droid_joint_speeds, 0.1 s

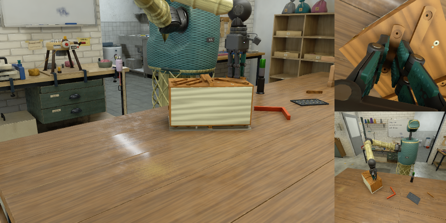R joints 122 53 48 99 -73 -73 -153, 760 -370 201, 0 0 -100, 17 -98 0, 15. Torso joints 620. Base. Camera 1552 -1230 387, -79 54 -29, 56 83 -1

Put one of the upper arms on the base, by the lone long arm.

[-0.03, 0.00, -0.02, 0.00, -0.02, 0.04, 0.00, 1.00, 0.000, 0.000, 0.000, 0.00]
